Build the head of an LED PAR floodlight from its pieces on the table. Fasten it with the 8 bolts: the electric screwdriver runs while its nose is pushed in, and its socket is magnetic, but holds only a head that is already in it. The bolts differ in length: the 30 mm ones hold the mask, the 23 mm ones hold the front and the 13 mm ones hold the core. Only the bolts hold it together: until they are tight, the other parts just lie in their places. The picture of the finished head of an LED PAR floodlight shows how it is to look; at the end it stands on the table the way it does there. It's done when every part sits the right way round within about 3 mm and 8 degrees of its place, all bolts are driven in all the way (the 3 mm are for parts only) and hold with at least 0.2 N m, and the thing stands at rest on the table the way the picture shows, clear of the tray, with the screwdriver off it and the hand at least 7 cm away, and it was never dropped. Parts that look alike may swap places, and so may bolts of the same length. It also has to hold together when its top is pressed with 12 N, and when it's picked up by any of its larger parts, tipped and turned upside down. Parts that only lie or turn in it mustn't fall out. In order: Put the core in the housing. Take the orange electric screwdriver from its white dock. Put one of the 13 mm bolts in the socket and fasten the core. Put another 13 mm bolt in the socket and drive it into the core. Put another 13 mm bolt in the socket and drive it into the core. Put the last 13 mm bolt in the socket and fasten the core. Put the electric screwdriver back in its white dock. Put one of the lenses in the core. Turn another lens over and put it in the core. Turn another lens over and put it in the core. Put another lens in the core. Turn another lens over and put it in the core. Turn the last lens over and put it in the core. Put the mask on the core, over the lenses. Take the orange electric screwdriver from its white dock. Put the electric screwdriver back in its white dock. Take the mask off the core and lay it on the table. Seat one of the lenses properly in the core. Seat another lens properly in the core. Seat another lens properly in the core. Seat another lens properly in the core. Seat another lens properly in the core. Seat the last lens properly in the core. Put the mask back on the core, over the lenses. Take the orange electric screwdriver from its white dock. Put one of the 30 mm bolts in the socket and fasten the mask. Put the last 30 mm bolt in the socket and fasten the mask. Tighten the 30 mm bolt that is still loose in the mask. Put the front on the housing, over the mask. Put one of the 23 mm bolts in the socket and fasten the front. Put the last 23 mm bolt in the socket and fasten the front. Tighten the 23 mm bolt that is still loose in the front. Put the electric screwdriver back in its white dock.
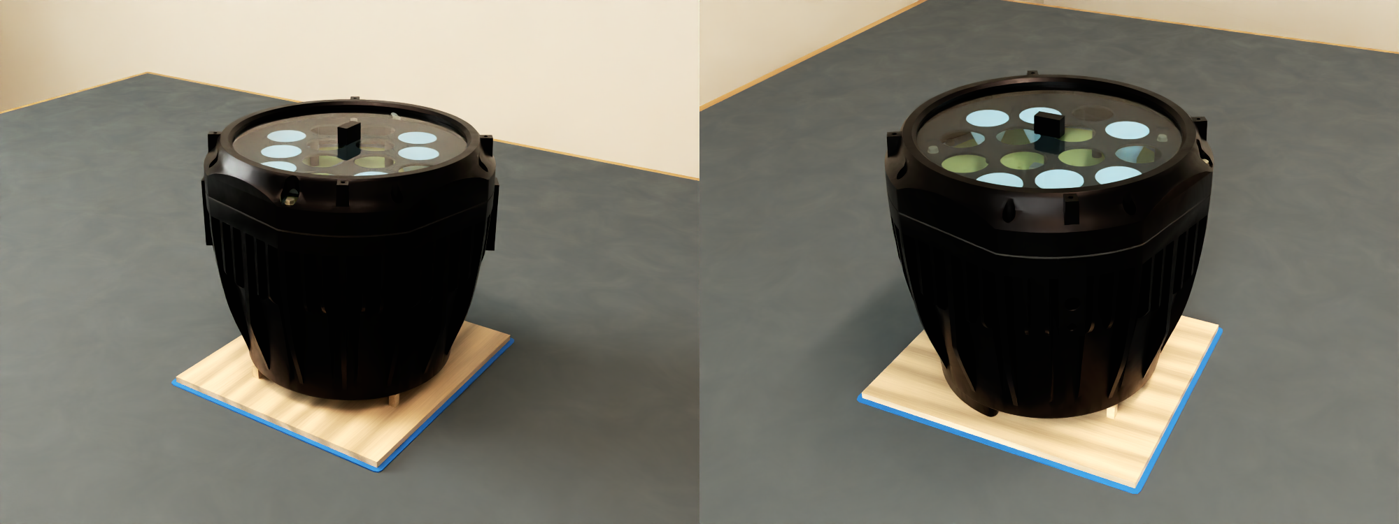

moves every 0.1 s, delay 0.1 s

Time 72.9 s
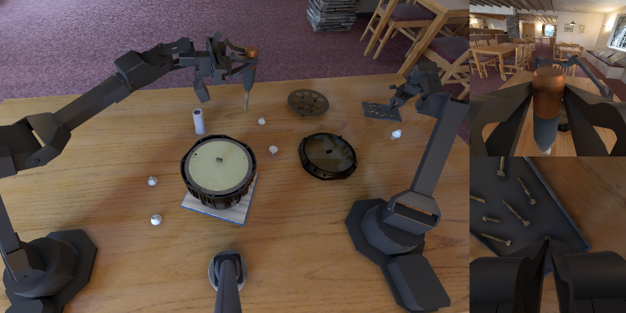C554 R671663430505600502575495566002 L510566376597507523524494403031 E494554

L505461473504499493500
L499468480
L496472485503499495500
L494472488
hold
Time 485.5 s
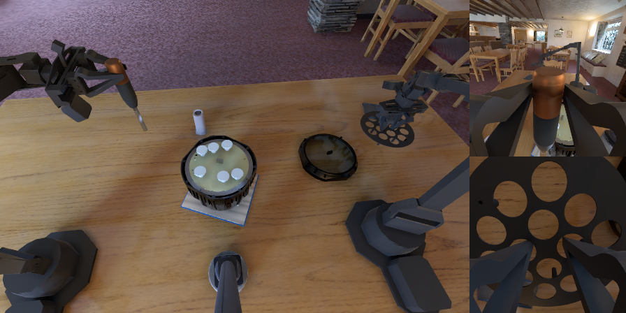C554 R641647386504600500400504501034 L440559352599500517517499401030 E494554

R521524496502515500500
R513524498501509500500
R507521499501505500500
R504517500
R503512500
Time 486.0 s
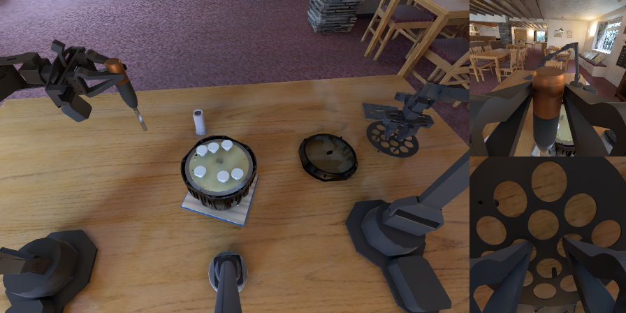C554 R648657384504600500402504518034 L440559352599500517517499401030 E494554

R503508501
R503504501
hold
R502501501
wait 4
R502500501501501500515
R502500501501501500506
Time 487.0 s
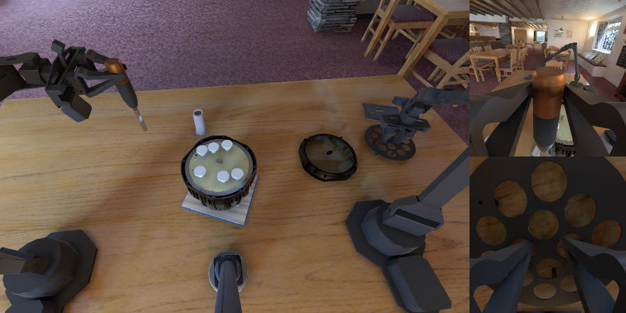C554 R648660384504600500402504518034 L440559352599500517517499401030 E494554

R502500501
hold
hold
hold
hold
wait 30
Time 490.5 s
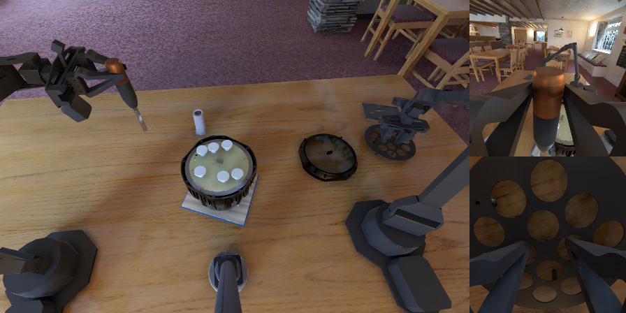C554 R648661384504600500402504518040 L440559352599500517517499401030 E494554

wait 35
R503492504502501499500 L501487501
R504485506504501498500 L504485507504499497500
R503478508504500498500 L507486520504498497500
R500471509505499498500 L512487532504496496500
R492465511505496498500 L516492544503495496500
R480463514505491498506 L521497553503494496500
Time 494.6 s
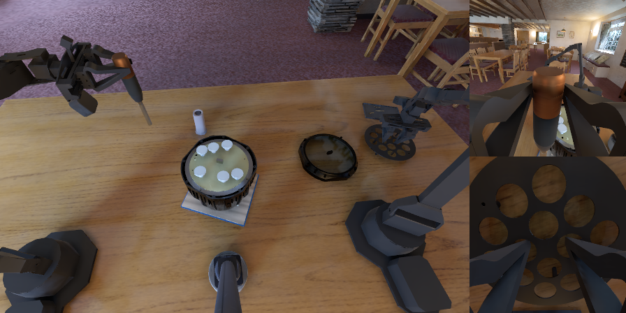C554 R648658384504600500402504518040 L443560361598499521521499402030 E494554

R463463515504486499500 L524502558503493496500
R449463513503481499500 L526505561503492497500
R438464510503477499500 L527508561503492497500
R432464508504475499500 L527510560502492497500
R430465503504474499500 L527513557502492498500
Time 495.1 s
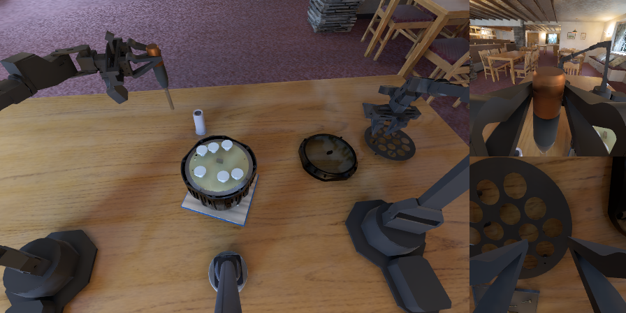C554 R632649387504600501400504498046 L451567383595499530530499405030 E494554

R430466497503474500500 L528517553502493498500
R432467492503474500500 L527520546502493498500
R433467487503473500500 L525521539502494498500
R434467482503473500500 L520521529502495499500
R434467478503473500500 L514519519501497499500
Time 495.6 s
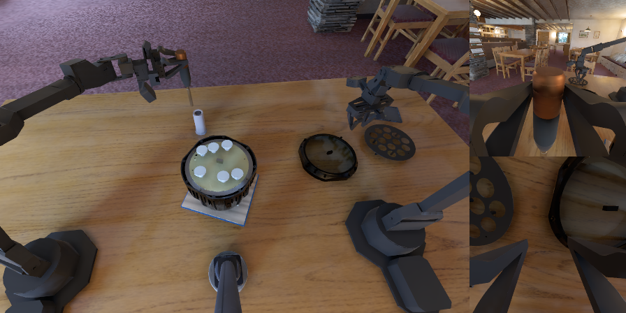C554 R605639385504600503407505463046 L461582403592501539539497408030 E494554

R435466479503473501500 L509513511
R436464483504474501500 L505502505502499498500
R437463492504475501500 L503493502
R437463502504477501500
R435465509503479501500
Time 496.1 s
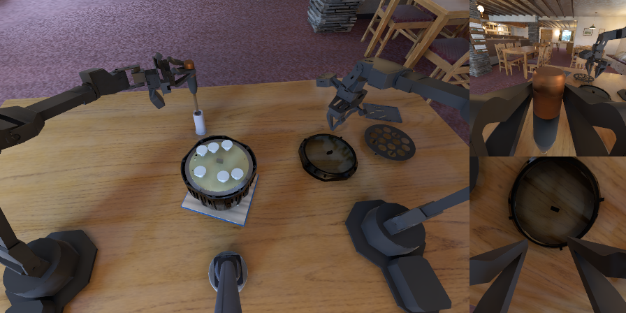C554 R578627378502600506428505431046 L463592408591503542542496409030 E494554

R433469512502480501500
R430470511502481501500
R429470508502481502500
R427470503502481502500
R426470498502480502500
